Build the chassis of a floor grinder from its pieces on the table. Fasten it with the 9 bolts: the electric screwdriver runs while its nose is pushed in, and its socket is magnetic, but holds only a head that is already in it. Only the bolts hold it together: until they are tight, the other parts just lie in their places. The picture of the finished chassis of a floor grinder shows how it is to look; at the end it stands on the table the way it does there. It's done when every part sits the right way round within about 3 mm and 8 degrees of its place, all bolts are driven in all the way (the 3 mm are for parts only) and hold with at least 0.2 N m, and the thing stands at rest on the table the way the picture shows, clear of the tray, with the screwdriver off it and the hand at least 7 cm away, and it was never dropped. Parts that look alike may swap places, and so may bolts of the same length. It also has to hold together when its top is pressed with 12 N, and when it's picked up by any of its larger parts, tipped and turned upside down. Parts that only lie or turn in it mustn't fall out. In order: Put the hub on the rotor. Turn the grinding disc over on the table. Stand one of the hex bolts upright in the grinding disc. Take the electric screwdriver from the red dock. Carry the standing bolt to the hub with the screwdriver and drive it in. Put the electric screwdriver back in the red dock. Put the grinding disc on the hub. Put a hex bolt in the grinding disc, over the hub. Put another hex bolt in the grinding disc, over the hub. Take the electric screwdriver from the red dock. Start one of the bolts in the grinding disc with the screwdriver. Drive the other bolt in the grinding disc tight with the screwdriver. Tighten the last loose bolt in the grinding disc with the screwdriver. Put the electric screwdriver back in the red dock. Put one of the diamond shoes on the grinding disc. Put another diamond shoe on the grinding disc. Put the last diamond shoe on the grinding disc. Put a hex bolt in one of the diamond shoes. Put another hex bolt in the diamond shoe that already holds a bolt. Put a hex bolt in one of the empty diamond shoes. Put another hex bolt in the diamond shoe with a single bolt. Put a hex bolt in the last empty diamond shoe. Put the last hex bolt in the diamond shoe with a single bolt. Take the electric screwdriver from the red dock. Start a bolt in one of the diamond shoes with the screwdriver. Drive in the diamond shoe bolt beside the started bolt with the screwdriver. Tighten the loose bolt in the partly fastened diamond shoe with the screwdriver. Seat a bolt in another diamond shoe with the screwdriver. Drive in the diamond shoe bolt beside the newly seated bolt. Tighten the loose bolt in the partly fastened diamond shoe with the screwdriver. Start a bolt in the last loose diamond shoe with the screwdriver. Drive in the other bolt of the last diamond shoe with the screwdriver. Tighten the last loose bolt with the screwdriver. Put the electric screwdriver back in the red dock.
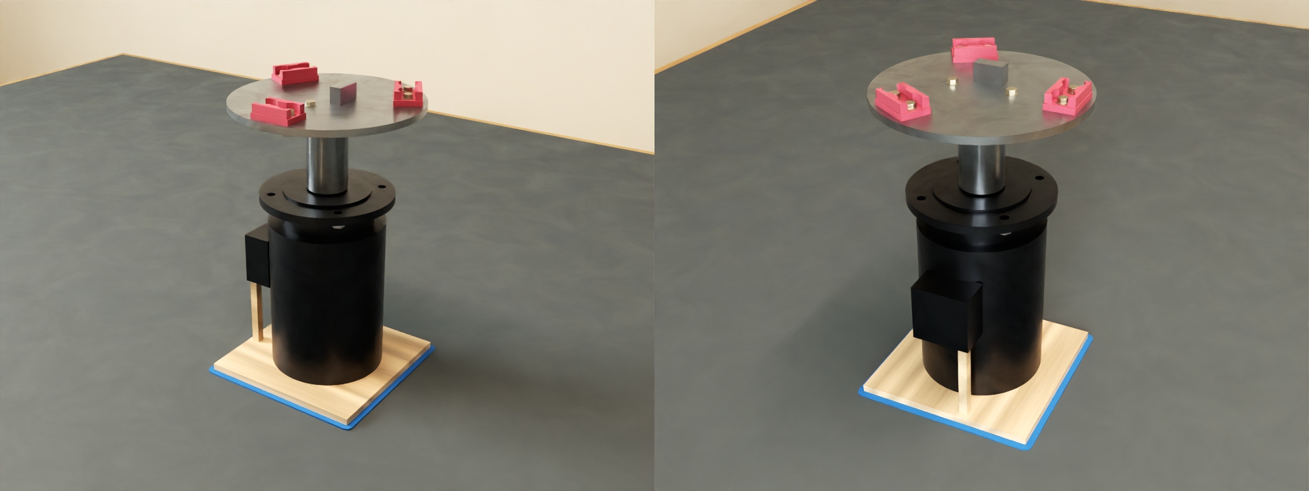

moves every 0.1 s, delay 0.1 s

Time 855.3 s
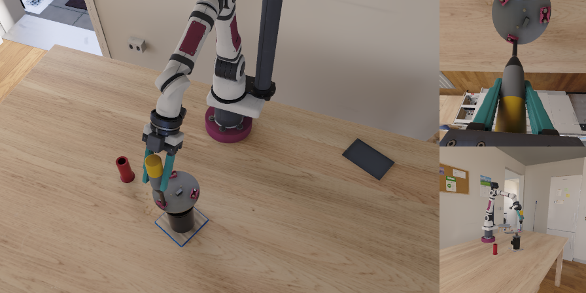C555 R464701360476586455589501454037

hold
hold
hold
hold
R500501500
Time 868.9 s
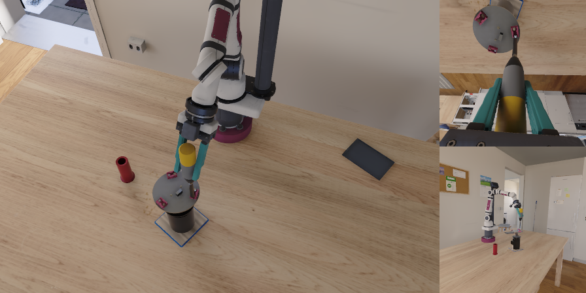C555 R483697365476586455589501454037

hold
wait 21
R500500501
R501502503
R501503503
R501502502
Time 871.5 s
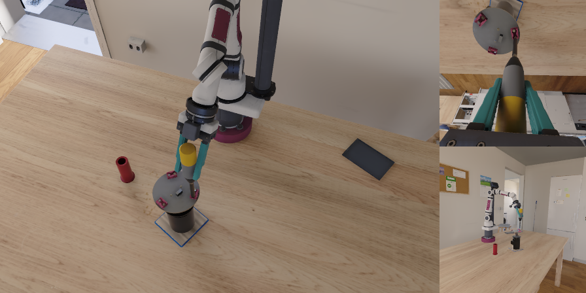C555 R483697365476586455589501454037

R500502501
R500502501
hold
hold
R500499500
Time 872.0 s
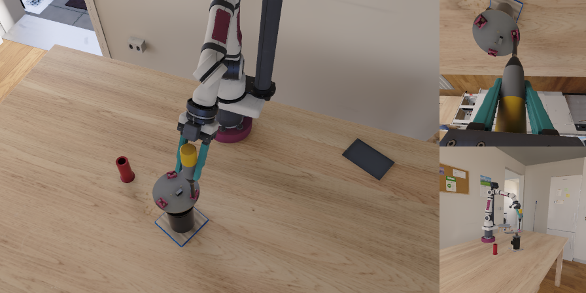C555 R483699366476586455589501454037

R500500501
hold
R500500500
hold
R500501500
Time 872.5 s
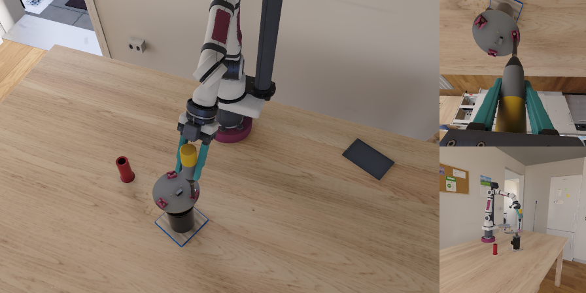C555 R483699366476586455589501454037

R500501500
R500502500
hold
R500502500
hold
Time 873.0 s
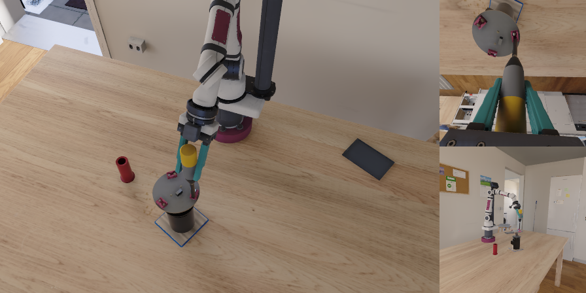C555 R483699366476586455589501454037

hold
R500501500
hold
R500500500
hold
R500501500
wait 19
R500503500
R500504500
R500504499
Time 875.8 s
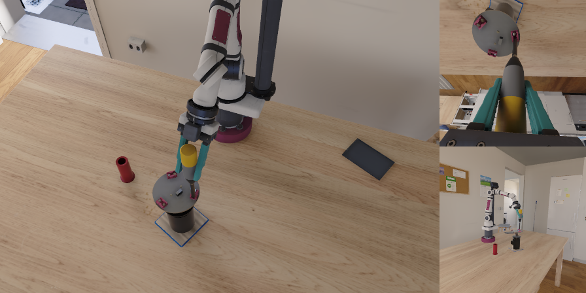C555 R483699366476586455589501454037

hold
hold
R500502500
hold
hold
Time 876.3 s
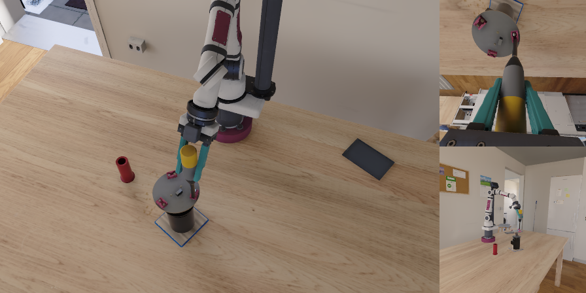C555 R483700366476586455589501454037

hold
hold
hold
hold
hold
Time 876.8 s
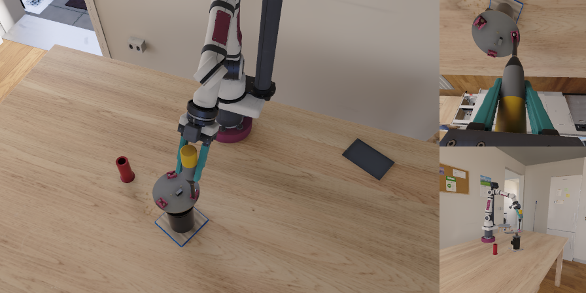C555 R483700366476586455589501454037

hold
R500500500
R500499500
hold
hold
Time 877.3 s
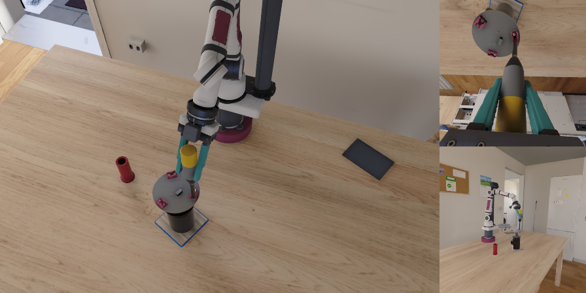C555 R483699366476586455589501454037

hold
hold
hold
hold
hold
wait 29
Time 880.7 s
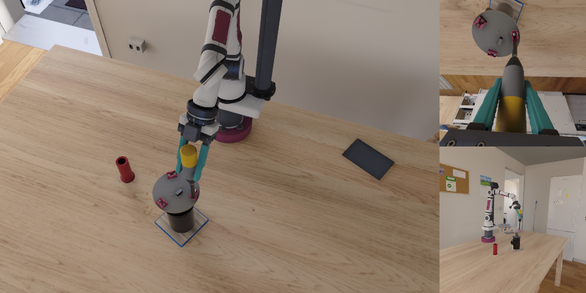C555 R483699366476586455589501454037

hold
R500500500
R500498500
R500496500
R500493500
R500491500
